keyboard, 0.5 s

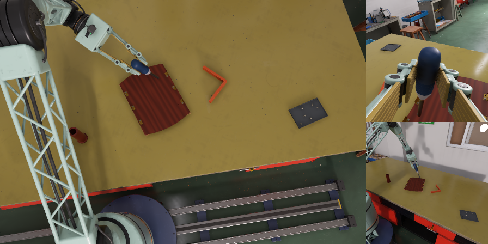R -181 1014 547, 80 33 -50, -60 34 -73, 35. Base. Camera 1235, -1 95 30, 100 1 0

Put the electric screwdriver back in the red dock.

> a78 r37 s64 k3 j5 x9
